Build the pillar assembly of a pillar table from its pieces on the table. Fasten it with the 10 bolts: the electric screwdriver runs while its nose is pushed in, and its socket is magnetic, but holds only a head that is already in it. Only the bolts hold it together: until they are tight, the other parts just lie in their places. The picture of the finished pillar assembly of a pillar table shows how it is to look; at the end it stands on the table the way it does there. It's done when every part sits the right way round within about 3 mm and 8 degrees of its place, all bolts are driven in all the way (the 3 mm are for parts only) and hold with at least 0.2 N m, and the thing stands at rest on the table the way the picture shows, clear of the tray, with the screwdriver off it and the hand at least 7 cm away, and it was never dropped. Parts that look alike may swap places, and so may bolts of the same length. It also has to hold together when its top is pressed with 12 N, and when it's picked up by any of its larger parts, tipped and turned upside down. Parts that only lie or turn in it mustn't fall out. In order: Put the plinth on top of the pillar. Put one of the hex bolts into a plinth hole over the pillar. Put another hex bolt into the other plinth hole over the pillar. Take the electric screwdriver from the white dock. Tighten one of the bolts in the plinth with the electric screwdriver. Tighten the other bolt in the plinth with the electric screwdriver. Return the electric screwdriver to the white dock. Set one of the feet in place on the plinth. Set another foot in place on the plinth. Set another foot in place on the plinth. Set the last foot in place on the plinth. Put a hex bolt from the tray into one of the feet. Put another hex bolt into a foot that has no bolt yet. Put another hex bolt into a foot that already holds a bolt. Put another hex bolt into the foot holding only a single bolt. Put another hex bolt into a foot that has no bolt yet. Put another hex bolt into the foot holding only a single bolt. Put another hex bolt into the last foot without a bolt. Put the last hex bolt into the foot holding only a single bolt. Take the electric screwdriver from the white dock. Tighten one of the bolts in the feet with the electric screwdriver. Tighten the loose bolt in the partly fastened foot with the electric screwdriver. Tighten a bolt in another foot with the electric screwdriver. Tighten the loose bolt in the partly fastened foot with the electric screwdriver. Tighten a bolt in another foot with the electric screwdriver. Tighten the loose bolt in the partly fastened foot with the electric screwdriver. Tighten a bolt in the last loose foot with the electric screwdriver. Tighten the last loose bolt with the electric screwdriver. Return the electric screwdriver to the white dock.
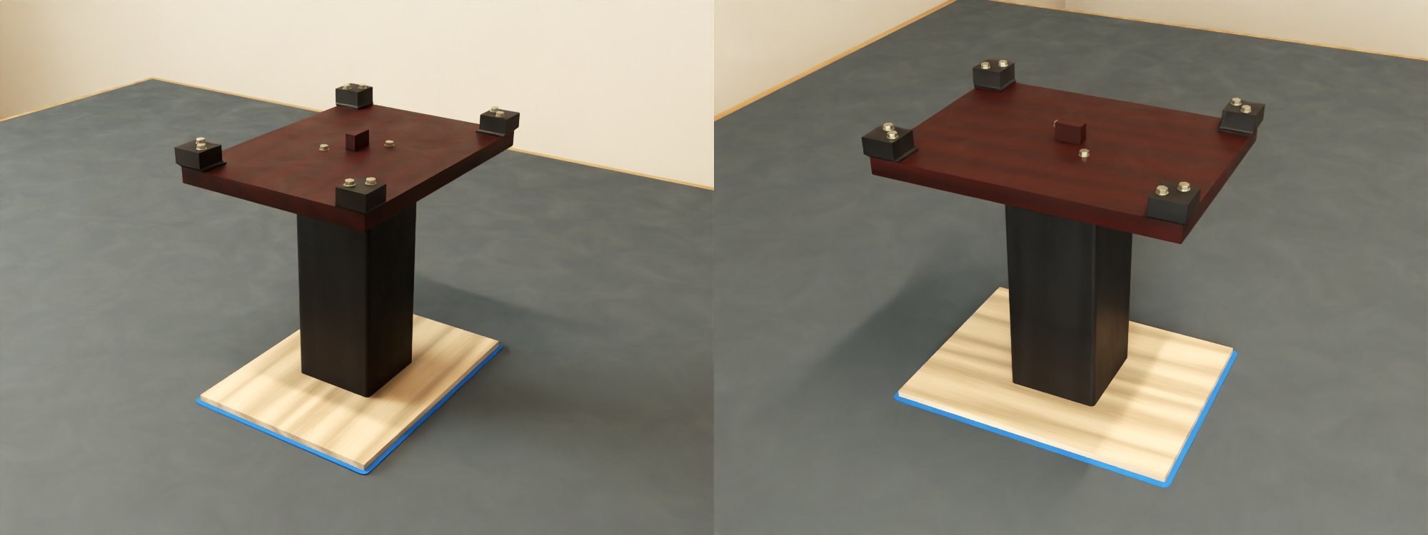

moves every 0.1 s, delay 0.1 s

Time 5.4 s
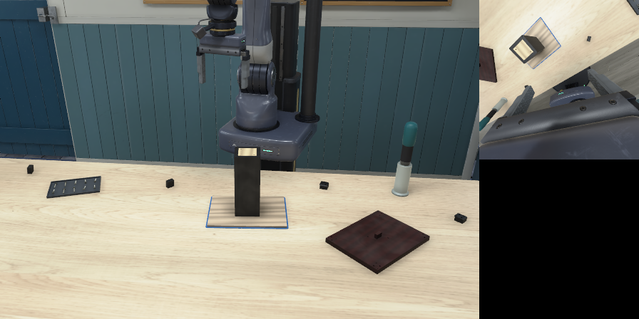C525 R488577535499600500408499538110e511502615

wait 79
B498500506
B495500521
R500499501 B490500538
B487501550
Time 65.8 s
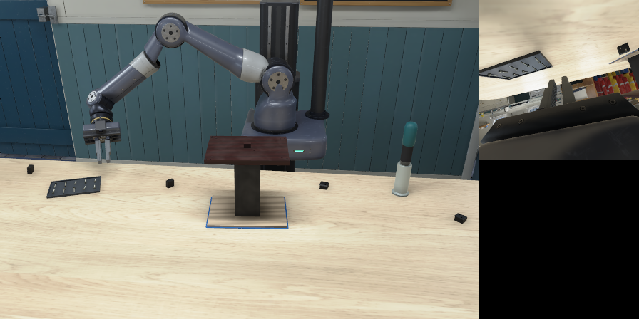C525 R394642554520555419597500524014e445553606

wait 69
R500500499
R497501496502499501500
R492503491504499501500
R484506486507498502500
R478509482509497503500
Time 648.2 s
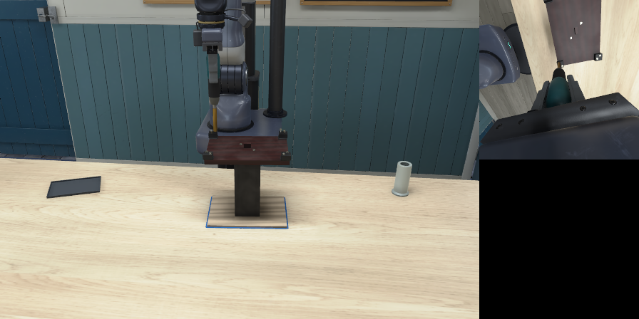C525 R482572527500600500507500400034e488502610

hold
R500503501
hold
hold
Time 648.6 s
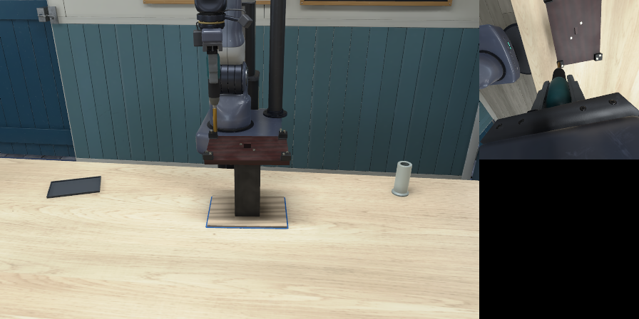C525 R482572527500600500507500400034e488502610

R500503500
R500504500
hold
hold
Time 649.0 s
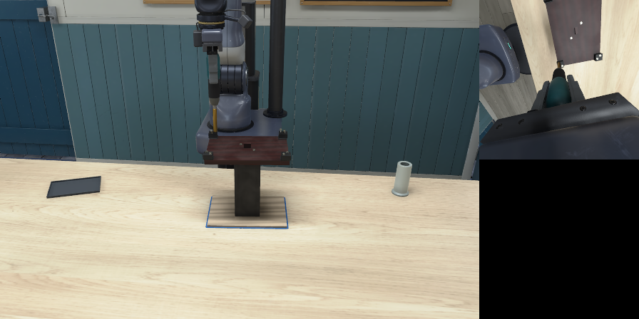C525 R482572527500600500507500400034e488502610

R500503501
hold
R500504501
hold
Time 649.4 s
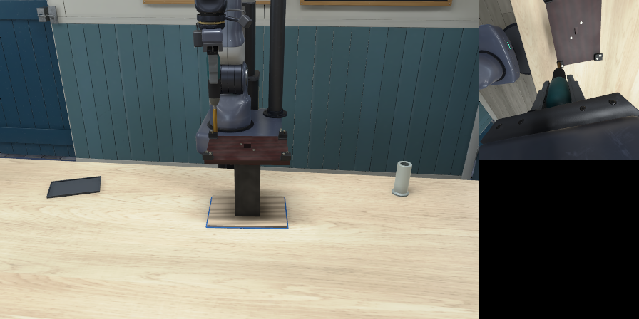C525 R482572527500600500507500400034e488502610

R500504500
hold
hold
hold
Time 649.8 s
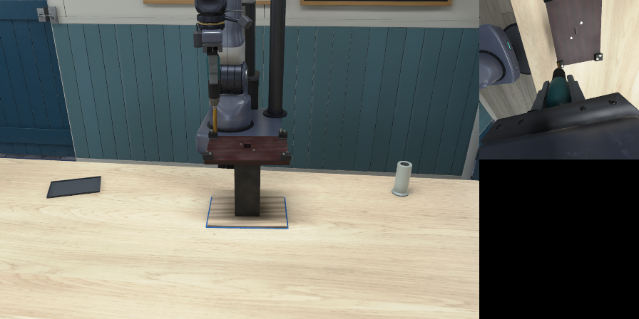C525 R482572527500600500507500400034e488502610

hold
hold
hold
hold
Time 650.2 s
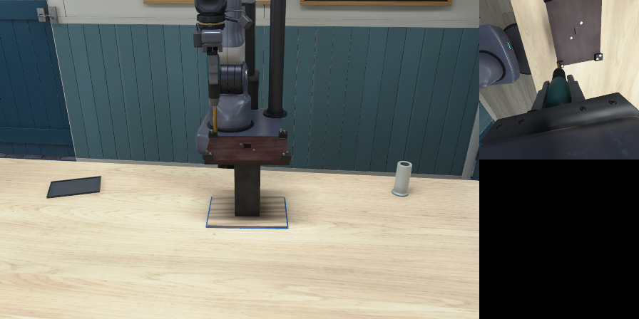C525 R482572527500600500507500400034e488502610

hold
hold
hold
hold
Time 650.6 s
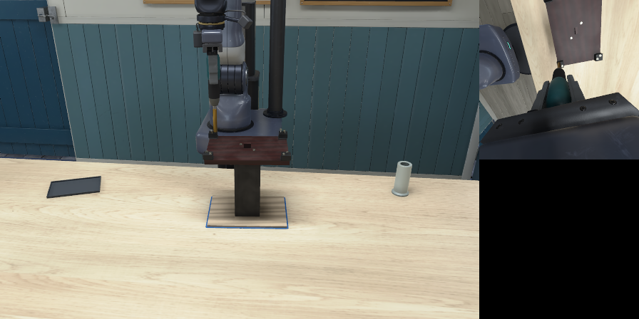C525 R482572527500600500507500400034e488502610

hold
hold
hold
hold
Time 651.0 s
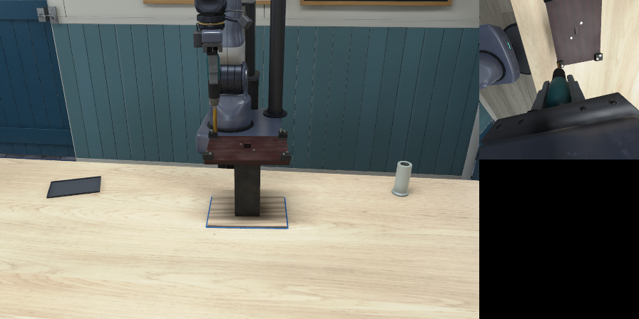C525 R482572527500600500507500400034e488502610

hold
hold
hold
hold
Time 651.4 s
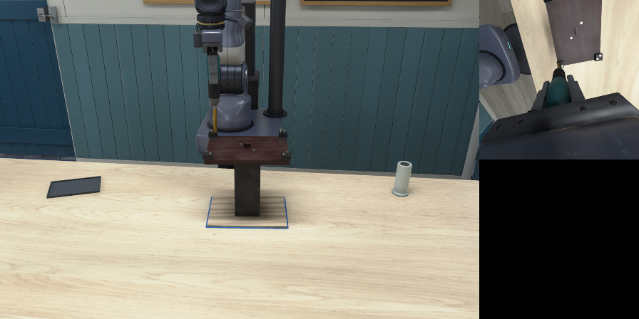C525 R482572527500600500507500400034e488502610

R500502501
R500500501
R500497501
R500494501
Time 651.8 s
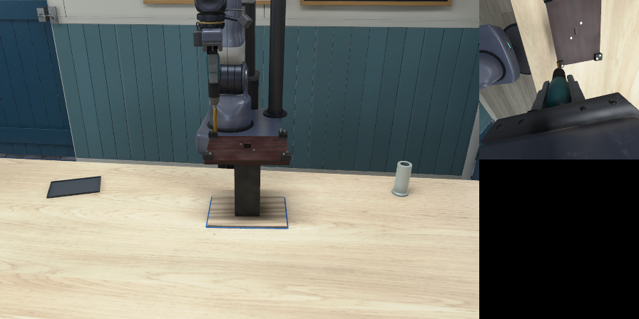C525 R482572527500600500507500400034e488502610

R500491500
R499487500
R497490498
R495494496
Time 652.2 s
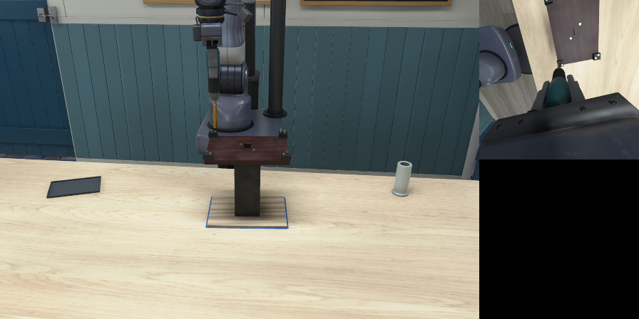C525 R482568526501600500507500400034e488502610

R494499495
R495502496
R497502497
hold
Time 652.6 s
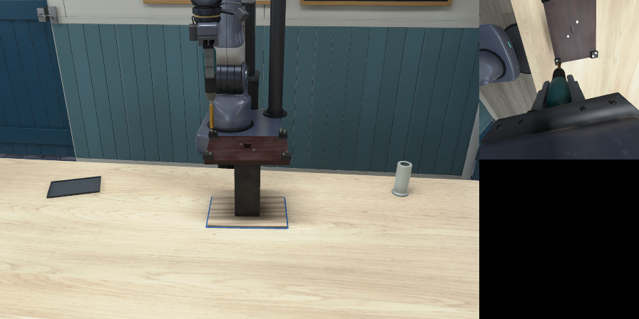C525 R480568524501600500507500400034e488502608

hold
R499499501
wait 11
R500501500
R500503500
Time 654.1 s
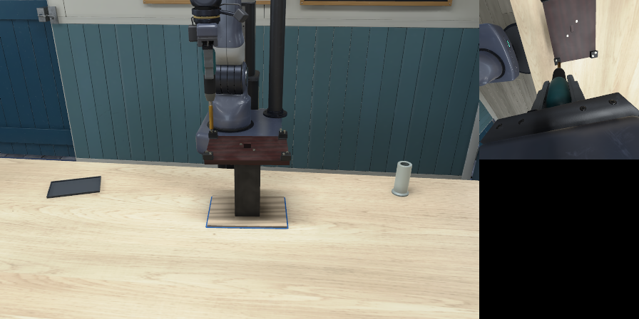C525 R480569524501600500507500400034e488502608

R500504500
R500503501
R500504501
R500504501
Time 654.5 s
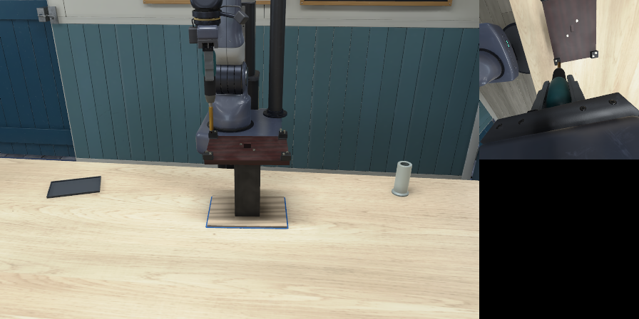C525 R480570524500600500507500400034e488502607

hold
R500503501
hold
hold
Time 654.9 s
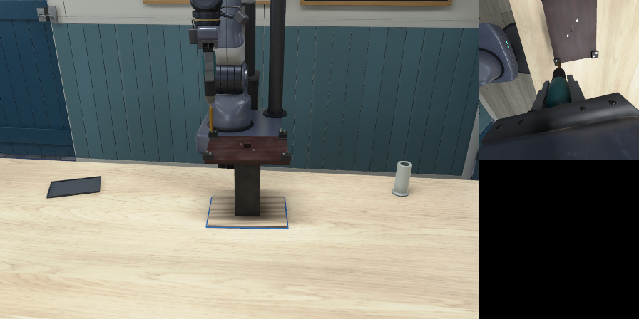C525 R480570524500600500507500400034e488502608

hold
hold
hold
hold
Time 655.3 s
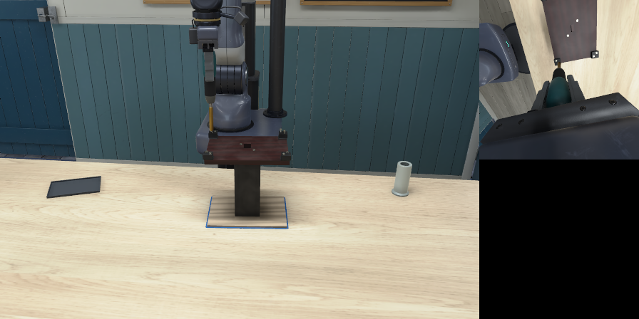C525 R480570524500600500507500400034e488502608

hold
hold
hold
hold
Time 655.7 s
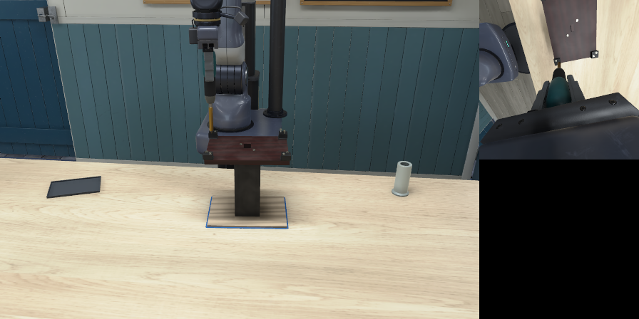C525 R480570524500600500507500400034e488502608

hold
hold
R500504501
hold
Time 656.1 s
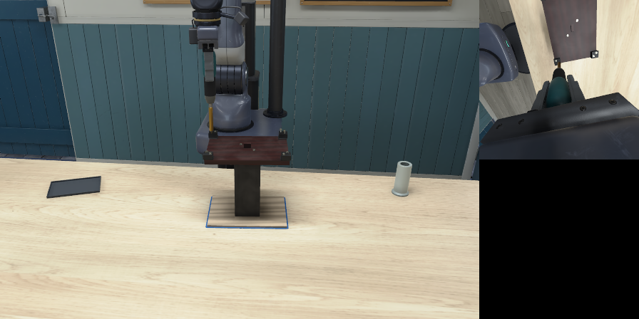C525 R480570524500600500507500400034e488502608

R500504501
hold
hold
hold
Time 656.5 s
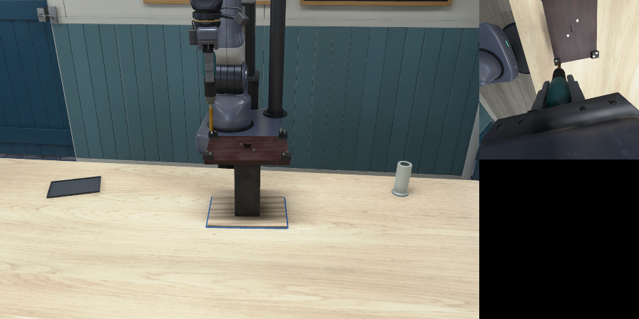C525 R480571524500600500507500400034e488502608

hold
hold
hold
R500503500
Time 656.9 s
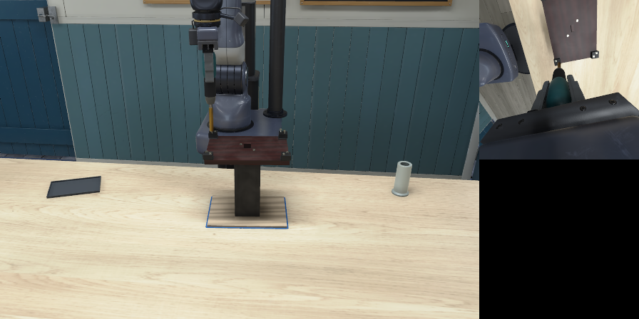C525 R480571524500600500507500400034e488502608

hold
R500504500
hold
hold
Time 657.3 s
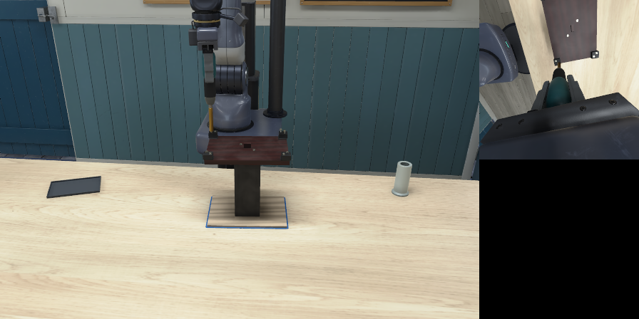C525 R479571524500600500507500400034e488502608

R500504500
hold
hold
hold
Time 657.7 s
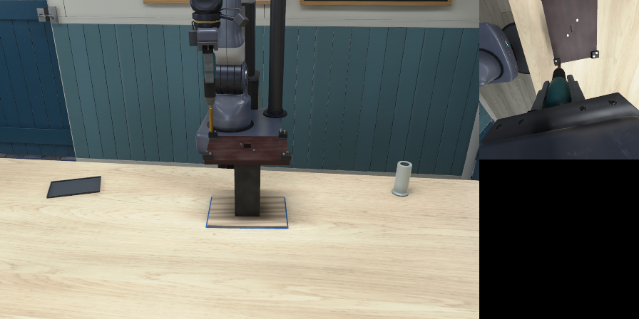C525 R480571524500600500507500400034e488502608

hold
hold
R500504501
hold
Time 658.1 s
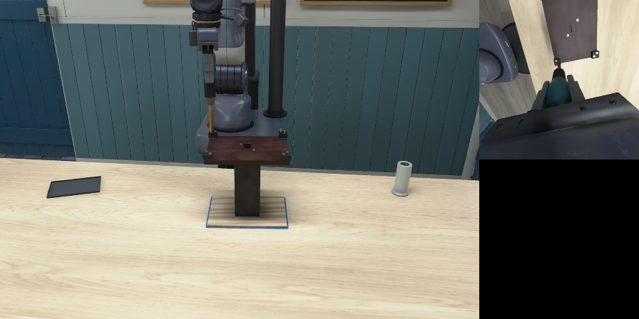C525 R480571524500600500507500400034e488502608

hold
R500503501
hold
hold
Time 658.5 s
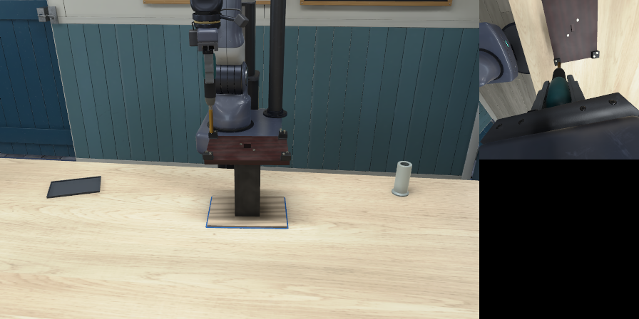C525 R480571525500600500507500400034e488502608

hold
R500502502
hold
R501499501500500501500
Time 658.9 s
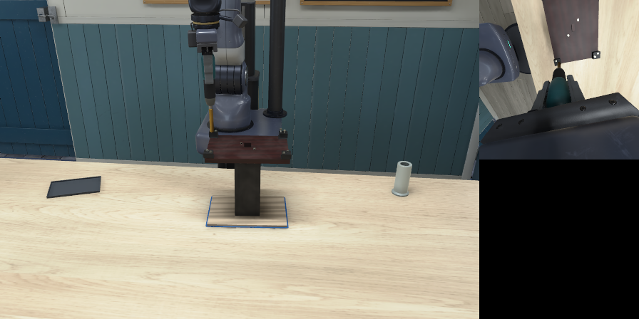C525 R479572525501600501508501400034e488502607

R500499500
R499501500500500500500
hold
hold
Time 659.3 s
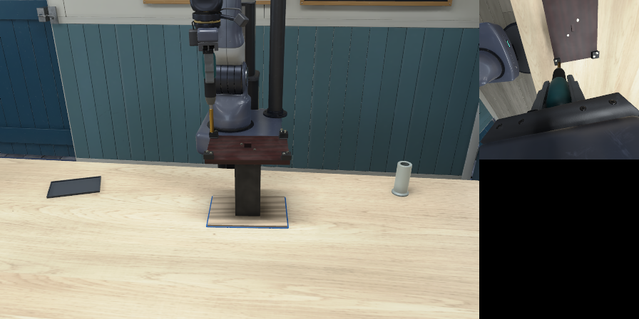C525 R480571525500600501508501400034e488502607

hold
hold
hold
hold
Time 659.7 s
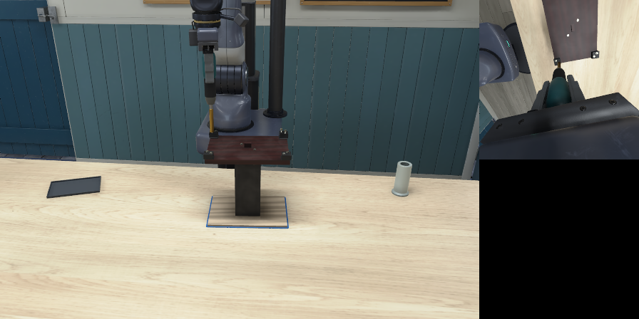C525 R480571525500600501508501400034e488502607

hold
hold
hold
hold
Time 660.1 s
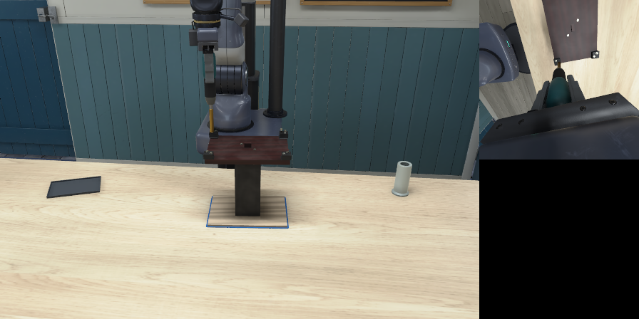C525 R480571525500600501508501400034e488502607

hold
hold
hold
hold
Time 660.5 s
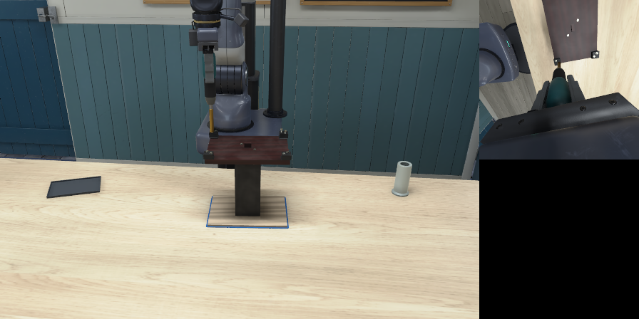C525 R480571525500600501508501400034e488502607

hold
R500502501
R500504500
R501506500
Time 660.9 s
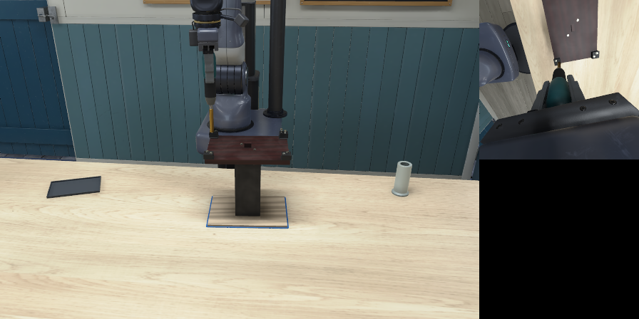C525 R480571525500600501508501400034e488502607

hold
R500504500
R500504500499501499500
hold
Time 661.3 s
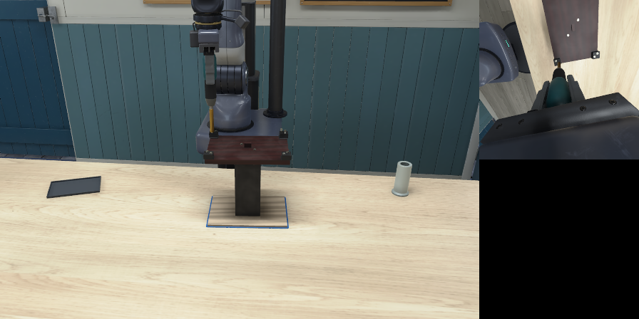C525 R480572525500600501508501400034e488502607

R500504500
hold
hold
hold
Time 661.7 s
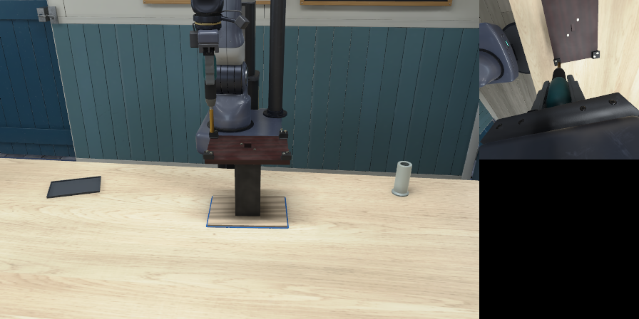C525 R480572525500600501507501400034e488502607

hold
R500504500
hold
R500504500
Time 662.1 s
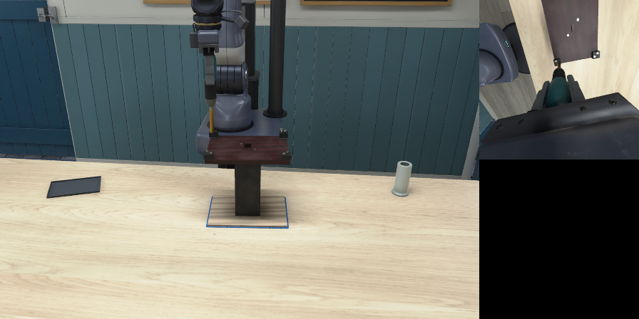C525 R480572525500600500507501400034e488502607

hold
hold
hold
hold
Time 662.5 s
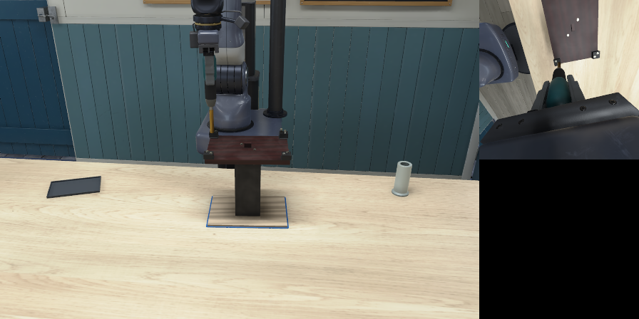C525 R480572525500600500507500400034e488502608

R500504499
R500505499
hold
hold
